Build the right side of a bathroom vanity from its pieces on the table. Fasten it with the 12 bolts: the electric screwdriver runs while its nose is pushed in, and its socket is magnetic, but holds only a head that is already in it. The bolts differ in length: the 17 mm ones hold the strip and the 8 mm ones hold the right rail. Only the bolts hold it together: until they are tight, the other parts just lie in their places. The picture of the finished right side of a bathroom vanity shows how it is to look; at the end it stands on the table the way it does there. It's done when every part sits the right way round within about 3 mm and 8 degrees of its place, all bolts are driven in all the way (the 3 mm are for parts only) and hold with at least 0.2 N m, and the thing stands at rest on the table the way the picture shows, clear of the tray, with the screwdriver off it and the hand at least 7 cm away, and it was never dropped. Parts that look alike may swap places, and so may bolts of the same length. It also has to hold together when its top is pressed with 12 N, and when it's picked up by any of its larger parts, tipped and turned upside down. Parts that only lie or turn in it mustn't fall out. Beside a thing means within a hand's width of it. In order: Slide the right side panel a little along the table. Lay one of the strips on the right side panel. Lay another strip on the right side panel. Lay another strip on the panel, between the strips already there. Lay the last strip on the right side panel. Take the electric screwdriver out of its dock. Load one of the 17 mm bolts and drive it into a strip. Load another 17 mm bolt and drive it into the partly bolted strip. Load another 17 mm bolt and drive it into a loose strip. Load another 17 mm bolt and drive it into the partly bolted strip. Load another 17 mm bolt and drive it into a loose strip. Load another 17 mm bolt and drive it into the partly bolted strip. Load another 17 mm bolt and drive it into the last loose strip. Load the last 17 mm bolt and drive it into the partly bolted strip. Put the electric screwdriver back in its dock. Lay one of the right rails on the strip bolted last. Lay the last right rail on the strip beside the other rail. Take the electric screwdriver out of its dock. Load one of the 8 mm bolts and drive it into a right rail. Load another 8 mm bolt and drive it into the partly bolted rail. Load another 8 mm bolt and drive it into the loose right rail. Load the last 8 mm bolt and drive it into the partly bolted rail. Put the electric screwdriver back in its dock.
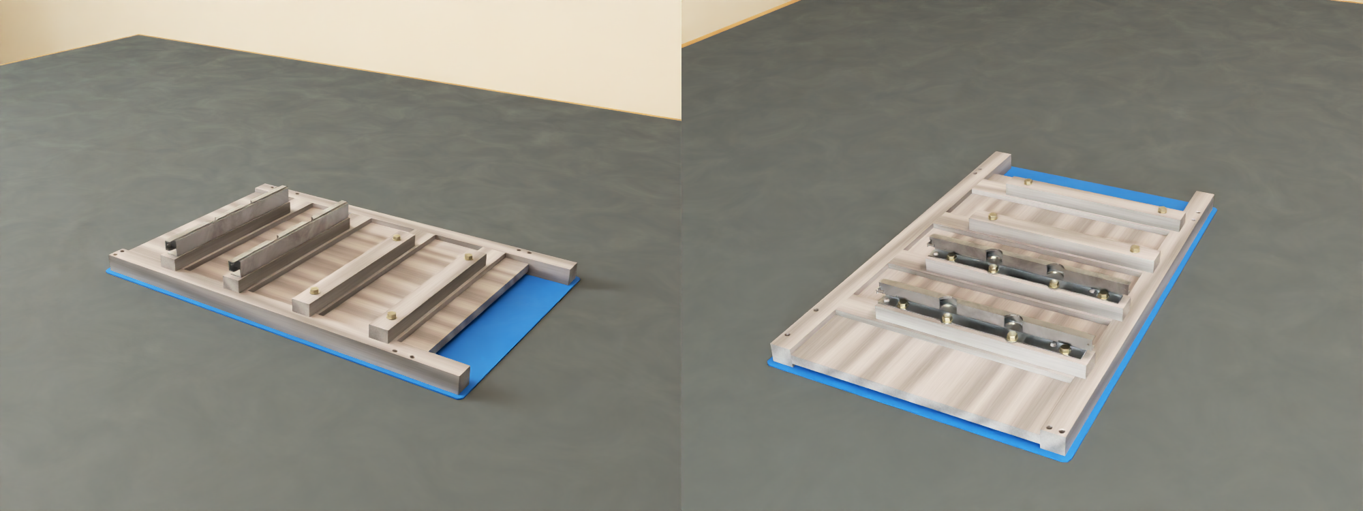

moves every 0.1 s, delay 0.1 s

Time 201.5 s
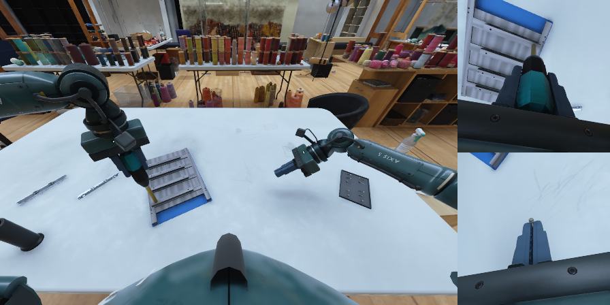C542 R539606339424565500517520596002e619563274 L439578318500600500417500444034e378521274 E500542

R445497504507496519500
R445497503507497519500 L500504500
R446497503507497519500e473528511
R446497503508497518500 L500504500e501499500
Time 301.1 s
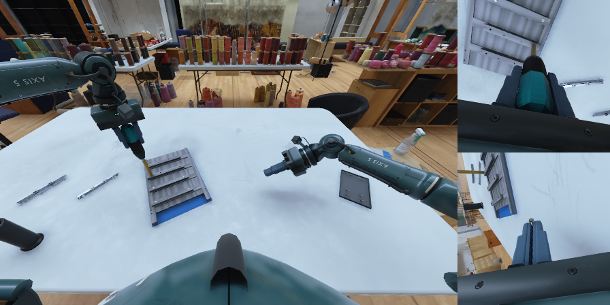C542 R530605338416554500550578536002e616567275 L425578346500600500417499444033e384521283 E500542

R453497504537482515500
R453497503537485516500 L500505500
R453498503538487516500
R454498503538489515500
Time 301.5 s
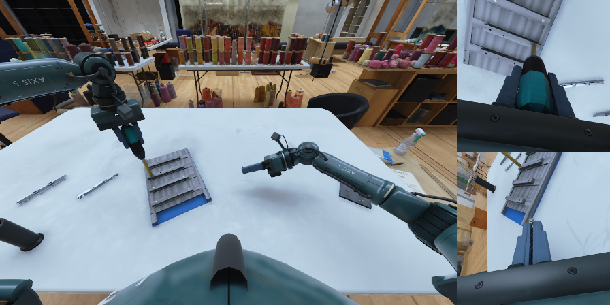C542 R510604340406534500520554582002e605580279 L425578346500600500417500444033e384521283 E500542

R457498504536491514500
R466499503530495511500
R477500502520497507500
R489500501510499504500
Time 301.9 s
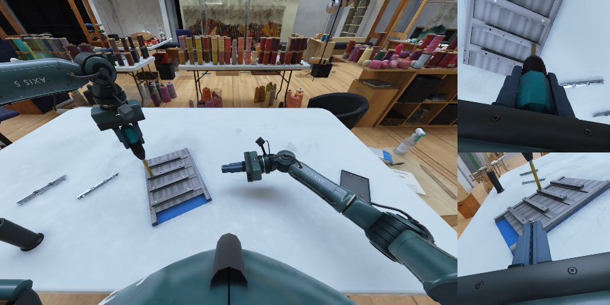C542 R492603341401515500501509600002e590593280 L425579346500600500417500444033e384521283 E500542

hold
hold
L500505499
hold
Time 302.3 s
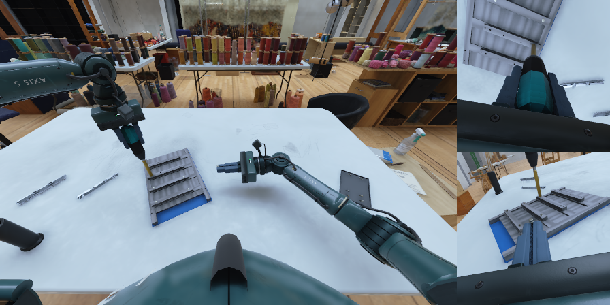C542 R490603342401512500500500600002e587595280 L425579346500600500417499444033e384521283 E500542

hold
hold
hold
L499504500
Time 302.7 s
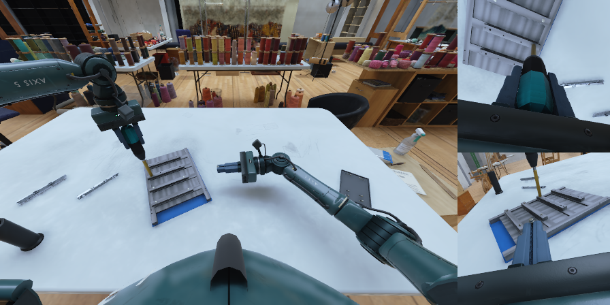C542 R490603342401512500500500600002e588594280 L425579346500600500417500444033e384522283 E500542

L499501500
L500499500
L500498499500498500500
L500498499500496500500
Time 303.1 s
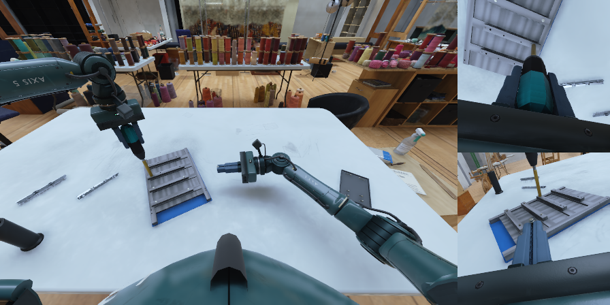C542 R490603342401512500500500600002e588594280 L425578346500600500417500444033e384521283 E500542

L500497500
L500496500
L500494500
hold
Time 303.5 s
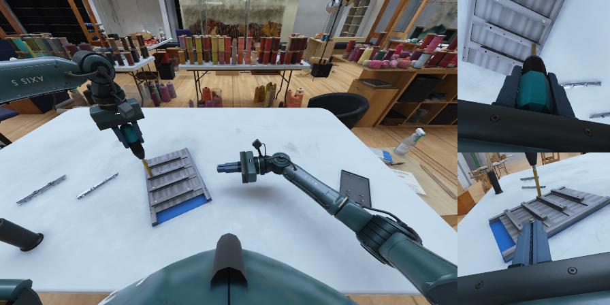C542 R490603342401512500500501600002e588594280 L425578346500600500419500441033e384521283 E500542

L500496500
hold
hold
L501498500
hold
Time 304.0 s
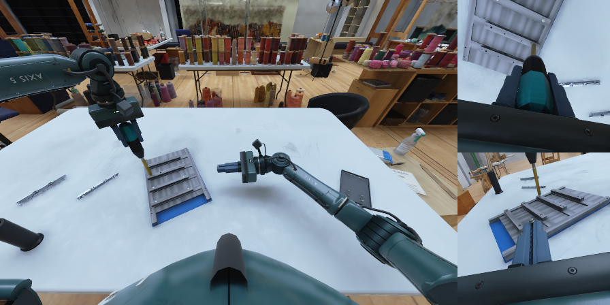C542 R490603342401512500500501600002e588594280 L425577346500600499419500441033e384521283 E500542

L500496500
L500491500
L502484500
L507477499
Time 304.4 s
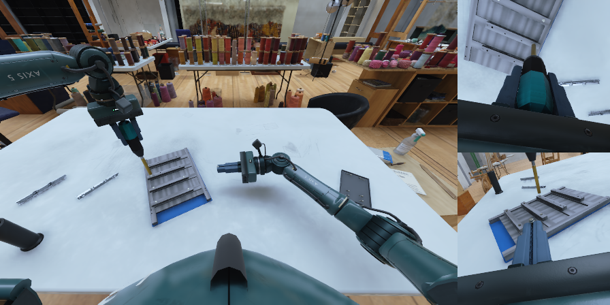C542 R490603342401512500500501600002e588594280 L425574346500600500419500441033e385520283 E500542

L516472498
L528470498e515483507
R500500500 L538470498500501500500
L543474497
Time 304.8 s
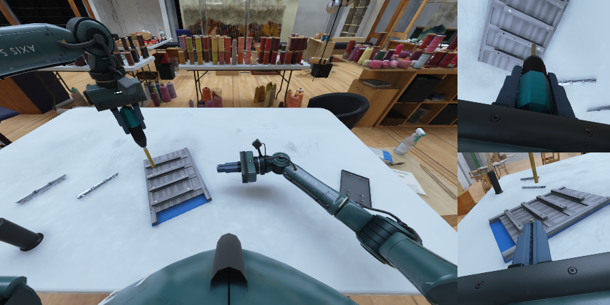C542 R490602342401512500500501600002e588594280 L433562346500600500419500441033e388515285 E500542

L546477498
L548481498500501500500
L549484498e529485514
L549487497
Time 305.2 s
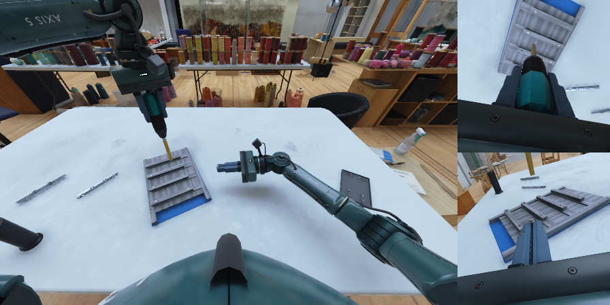C542 R490602342401512500500500600002e588594280 L453554344500600499418499442033e399509291 E500542

L549489496501501500500
L550492497
L550495497500501499500e536492512
L550500497
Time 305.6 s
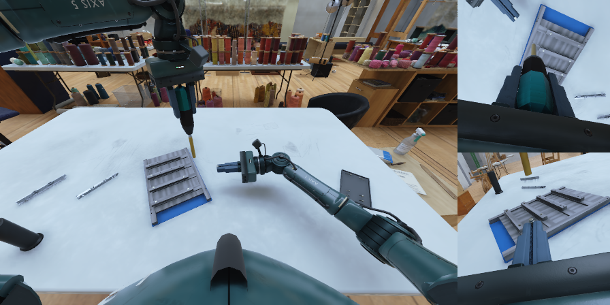C542 R490603342401512500500501600002e588594280 L474550343499600500418500443033e413504297 E500542

L543506498500501500500
L530513498
L516514499
L506510500
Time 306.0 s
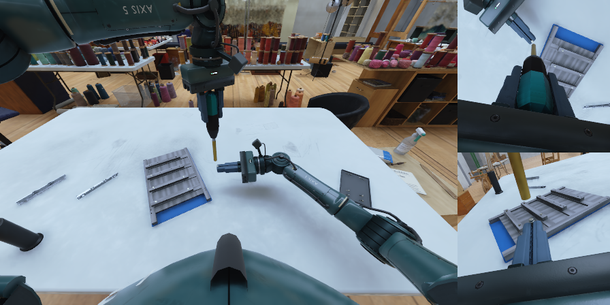C542 R490603342401512500500501600002e588594280 L490554342500600499417499444033e426504301 E500542

L501504500
hold
hold
hold
hold
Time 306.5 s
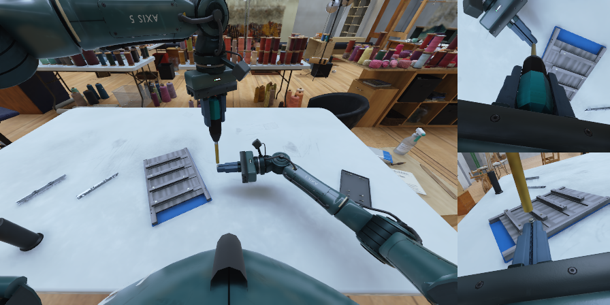C542 R490603342401512500500501600002e588594280 L490556342500600500417500444033e427505302 E500542

hold
L500499500
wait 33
L500503499
L500507499
L500508499
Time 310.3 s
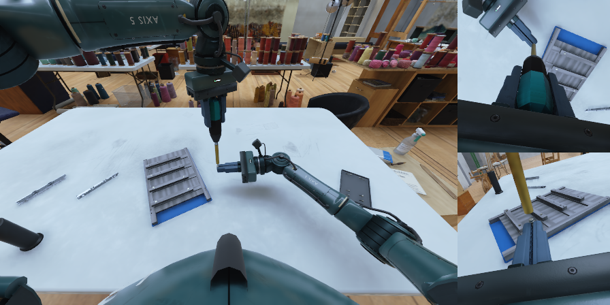C542 R490603342401512500500501600002e588594280 L490557342500600500417500444033e427505302 E500542

R500499500 L500505500
L500504500
L500504500
L500506499
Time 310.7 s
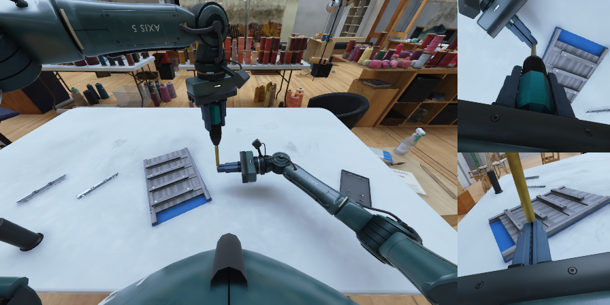C542 R490603342401512500500501600002e588594280 L490560342500600500417500444033e426506303 E500542

R500498500500500503500 L500508499
R499497500500500505500 L500507499
R499496500500500507500
R499496500501500507500
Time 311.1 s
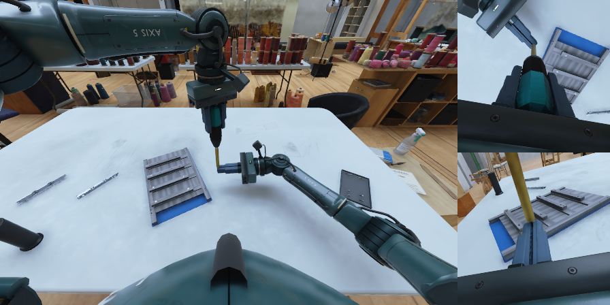C542 R490603342400509500500501600002e587595279 L490561342500600500417500444033e426507303 E500542

R499496500501500506500
R499498500500500505500 L500503500
R499497500
L500500500
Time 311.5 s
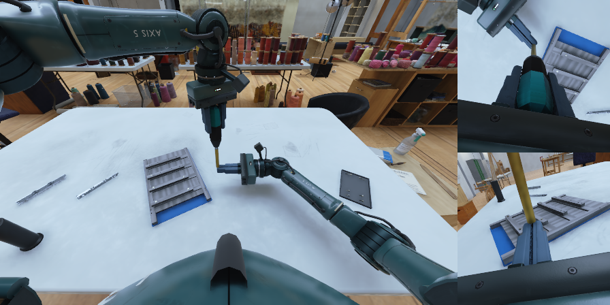C542 R489603342400502501501500600002e585598278 L490561342500600500417500444033e426507303 E500542

L500498500
hold
hold
hold
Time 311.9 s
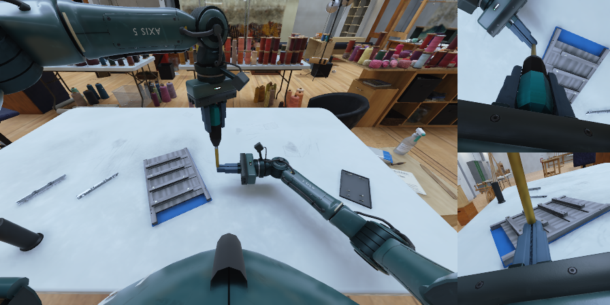C542 R489602342400502501501500600001e585598278 L490561342500600500417500444033e426507303 E500542

L500501499
hold
hold
hold
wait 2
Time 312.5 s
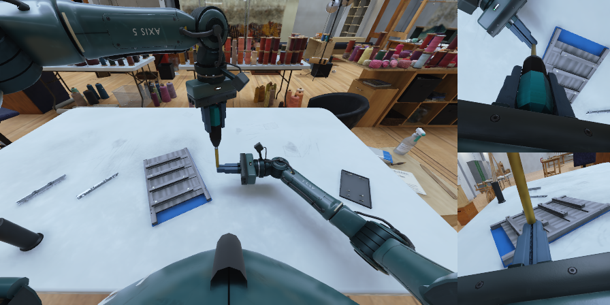C542 R489603342400502500500500600002e585598278 L490561342500600500417500444033e426507303 E500542

hold
R500499500500500500514
R500499500500500500507
hold
R500501500
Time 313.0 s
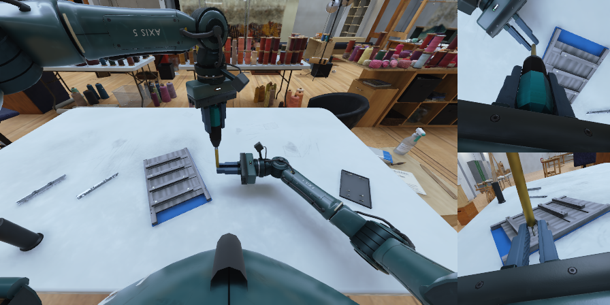C542 R489602342400502500500500600011e585598278 L490561342500600500417500444033e426507303 E500542

R501501500 L500498500
R505501500 L500494500
R512501500 L498488500
R522502500499500497500 L492482502e498491495
R533502500498500494500 L482479507
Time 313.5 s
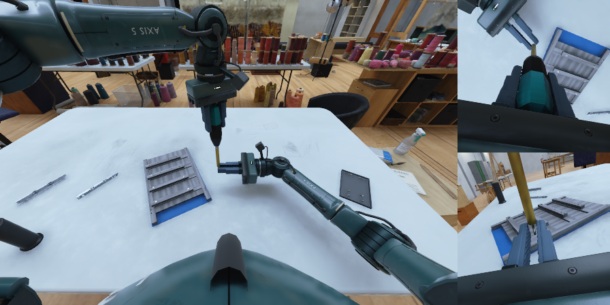C542 R491602342400502500500500600007e586598278 L490560342501600499417500444033e426507303 E500542

R543501501496500490500 L470485512
R550502502495500486500 L459492517
R553503502494501484500 L455499518
R553504501494501484500 L456504517
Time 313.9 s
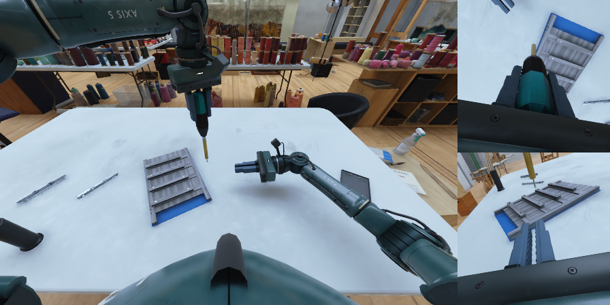C542 R508603342401516500501505600007e598591276 L478554347500600500417500444033e420506300 E500542

R554504500494501483500 L457509517e479507494
R555503501494502483500 L458513517
R554503500494503482500 L460517516
R554503500494503482500 L465521513
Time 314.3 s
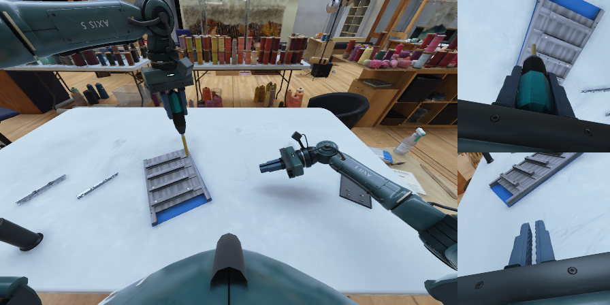C542 R531604342408539500506514599007e611579273 L460557354500600500417500444033e410509298 E500542

R555503501494503482500 L476522508
R556503501495503482500 L488520504
R557503500495504482500 L497514502
R557503501495504482500 L500508500
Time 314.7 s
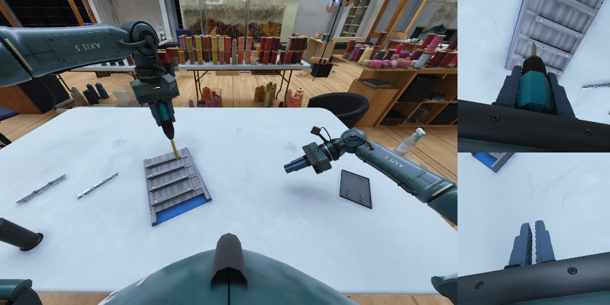C542 R554606342421561500515519597007e619569270 L449567358500600500417500444033e405515298 E500542

R557503502495505481500 L501504500
R557504502495505481500 L500503500
R557504501496505481500
R557504501496506481500
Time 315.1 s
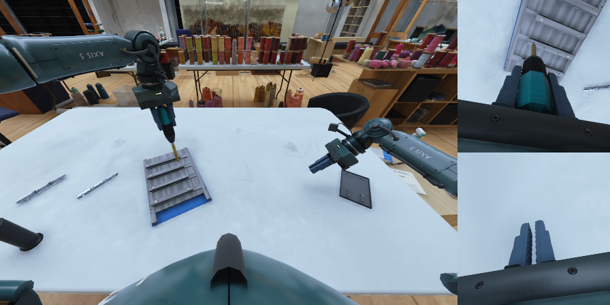C542 R578607343440580500527521594007e622562269 L449570358500600500417500444033e405516298 E500542

R556503502497506481500
R557503502498506481500
R557504501498506481500
R557505501498506480500
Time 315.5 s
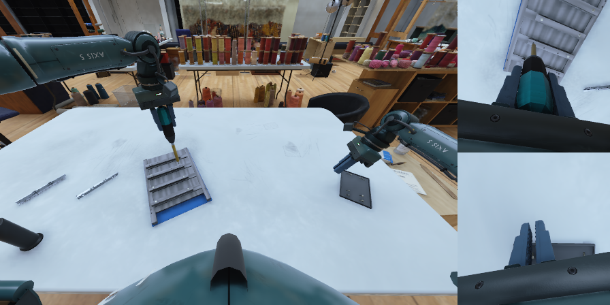C542 R606609343467594500542515590007e624557268 L449570358500600500417500444033e405516298 E500542

R557505501498507480500
R553505502499507482500
R542507501500505486500
R528507501500503490500
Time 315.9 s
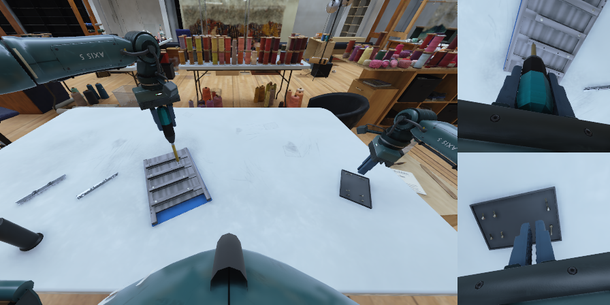C542 R627611344490600499552506585007e624555269 L449570358500600500417500444033e405516298 E500542

R513505500
R503502500500500498500
hold
hold
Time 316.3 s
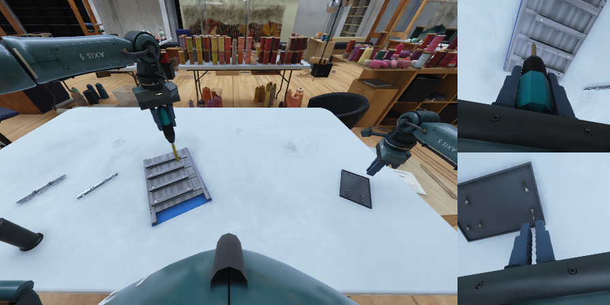C542 R634613344499600499555501584007e624555270 L449570358500600500417500444033e405516298 E500542

R500500500
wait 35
R500501500 L500500500
R500503499500501500500 L500501500
R500506499500502500500 L501502500
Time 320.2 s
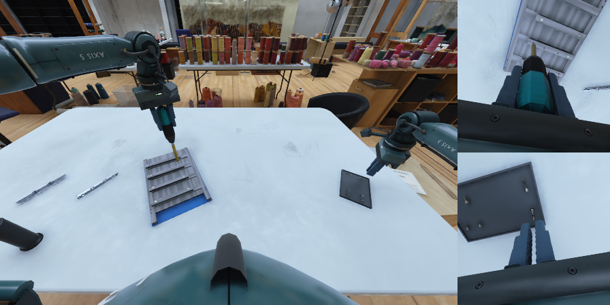C542 R634613344500600499555501584007e624555270 L449570358500600500417500444033e405516298 E500542

R500506499500502500500 L501502500
R500506499 L501502500
R500506499501501500500 L500501500
R500506499 L500500499
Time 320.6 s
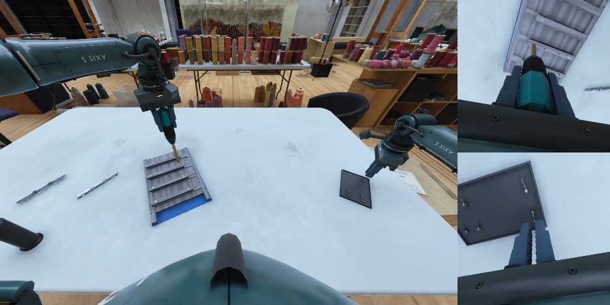C542 R634615343500600499557501582007e624556269 L450572359500600500417500444033e405517298 E500542

R500505499500501500500 L500500499
R500506500 L500500500
R500506500 L500500500
R500506500 L500500500
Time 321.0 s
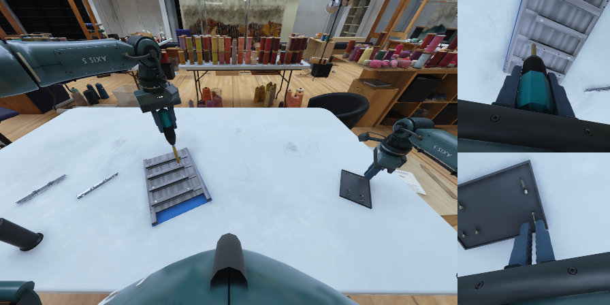C542 R634618343500600499558501582007e624557269 L450572358500600500417500444033e405517298 E500542

R500506499 L500501500
R500506500 L500502500
R500505500e500498501 L500502500
R500504500 L500502500
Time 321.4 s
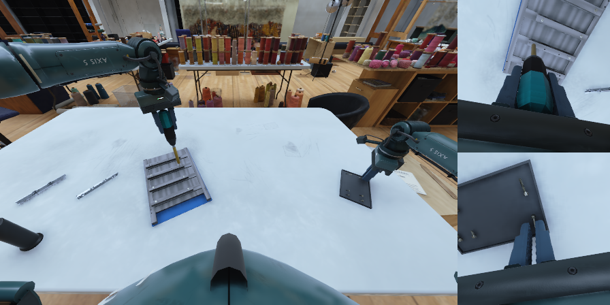C542 R634620343500600499558501582007e623558269 L450573358500600500417500444033e404517299 E500542

R501502500 L500503499
R500503499 L500504499
R500504500 L500503500
R500503500 L500501500
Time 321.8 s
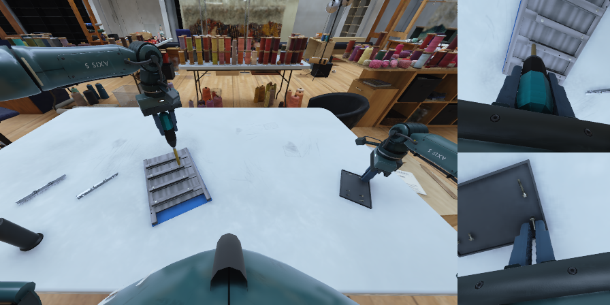C542 R634622343500600499558501582007e623557270 L450575358500600500417500444033e404518299 E500542

L500500500
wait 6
R500501500 L500501500
R500502500500500500493 L500503500
L500505500
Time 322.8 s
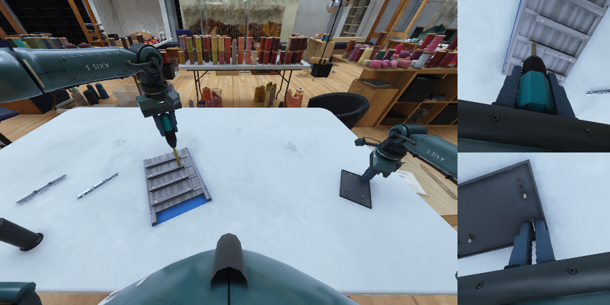C542 R634623343500600499558501582007e623557270 L449576358500600500417500444033e404518299 E500542

L500506500
hold
L500505500
hold
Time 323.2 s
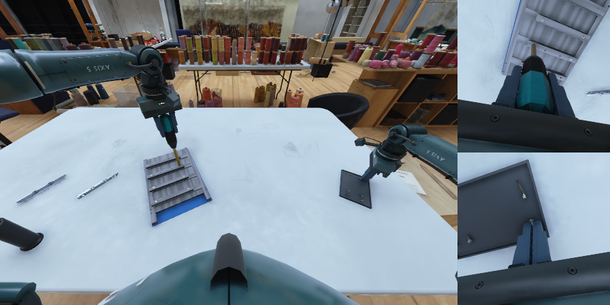C542 R634623343500600500558500582001e623557270 L449577359500600500417500444033e404519299 E500542

hold
hold
hold
hold
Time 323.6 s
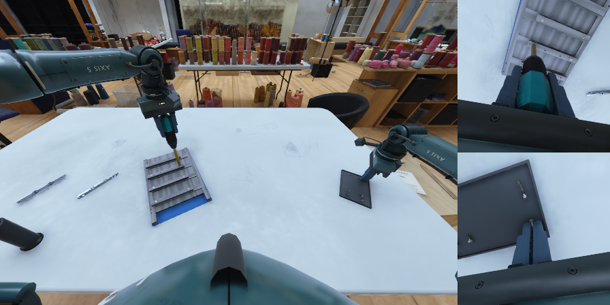C542 R634623343500600500558500582002e623557270 L449577359500600500417500444033e404519299 E500542

hold
hold
L500504500
hold
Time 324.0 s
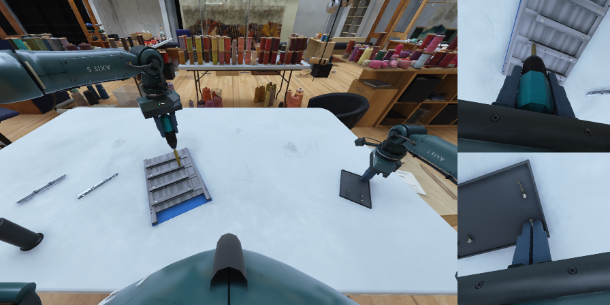C542 R634623343500600500558501582002e623557270 L449577359500600500417500444033e404519299 E500542

hold
hold
hold
R500499500 L500504499
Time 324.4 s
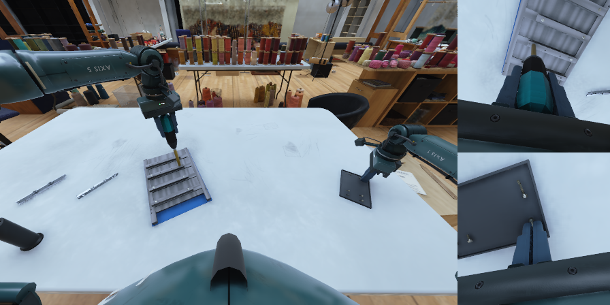C542 R634623343500600500558501582002e623557270 L449577359500600500417500444033e404519299 E500542

R500496499
R494488500500500502500 L500504500
R485481500500499504500
R470479500500496508500 L500505500
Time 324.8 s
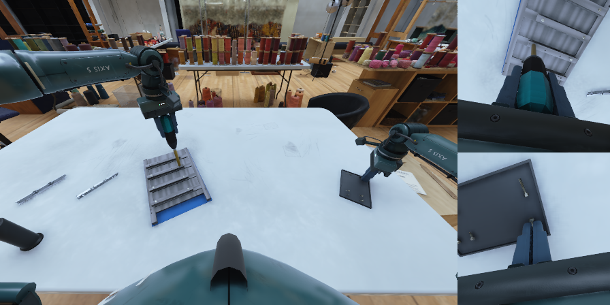C542 R633620343499600499558501582002e623557269 L449577359500600500417500444033e404519299 E500542

R456482499500494513500
R446485499501494516500
R442489499501494517500
R441492500501493517500
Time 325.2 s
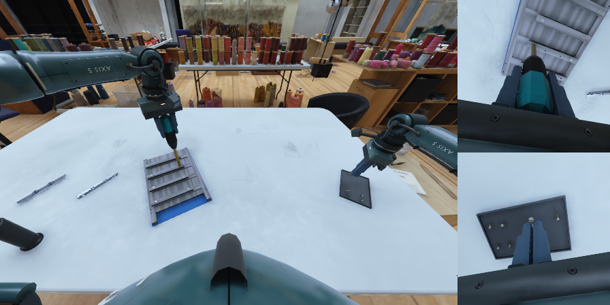C542 R616612343483598500551509586002e624556268 L449577359500600500417500444033e404519299 E500542

R441493501502493517500
R441493500502494517500
R441494499503494517500
R440495500503493517500 L500505500
